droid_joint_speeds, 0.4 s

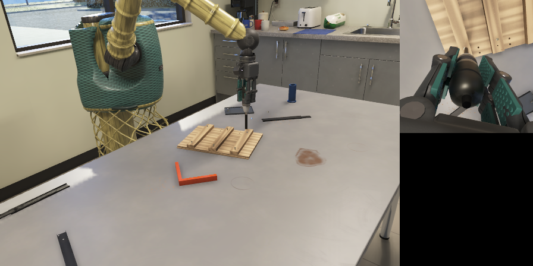R joints 149 32 4 99 -40 -55 -34, 725 -458 942, -2 -4 -100, -71 71 -1, 33. Torso joints 528. Base. Camera 831 -1717 1374, -22 88 -42, 98 21 -6

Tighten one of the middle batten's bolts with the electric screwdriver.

[0.17, -0.06, -0.12, 0.22, 0.07, 0.06, 0.27, 0.79, 0.000, 0.000, 0.000, 0.000]
